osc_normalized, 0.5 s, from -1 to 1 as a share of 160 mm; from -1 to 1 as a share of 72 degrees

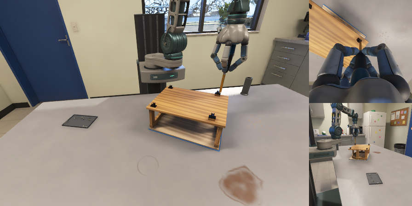R 487 246 270, 0 0 -100, 70 72 0, 19, tips 0 -19 155, 19 0 155, 0 19 155, -19 0 155. Base. Camera 1024 -125 448, -86 10 -51, 14 99 -4

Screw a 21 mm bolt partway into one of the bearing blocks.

[0.000, 0.000, 0.000, 0.000, 0.000, 0.000, 0.95, 0.000, 0.000, 0.000, 0.000, 0.000, 0.000, 0.000, 0.000, 0.000, 0.000, 0.000, 0.000, 0.000, 0.000, 0.000]
